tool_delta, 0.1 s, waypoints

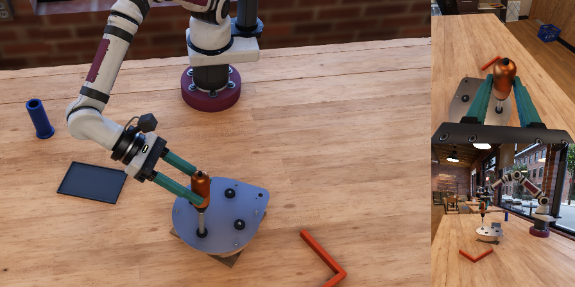R -27 732 500, 83 49 -27, -31 -1 -95, 35. Camera 954, 0 77 64, 100 0 0

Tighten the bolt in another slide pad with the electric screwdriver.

R498499504500500501490
